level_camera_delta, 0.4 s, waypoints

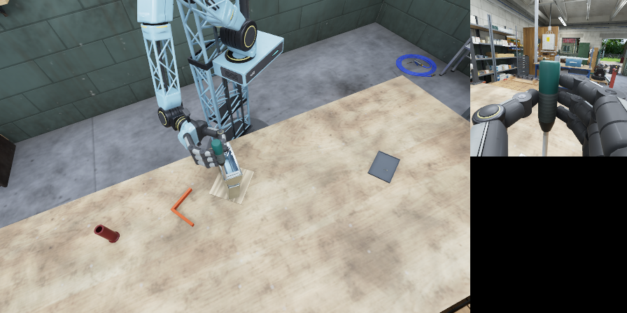R -120 600 434, 68 -6 -73, -73 0 -68, 25, tips 0 -26 175, 30 23 178, 0 23 177, -30 22 178. Base. Camera 970, -8 82 56, 100 10 0

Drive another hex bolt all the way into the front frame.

R500504500500500500485t500522491i500488496m500488496r500485494 B500500500
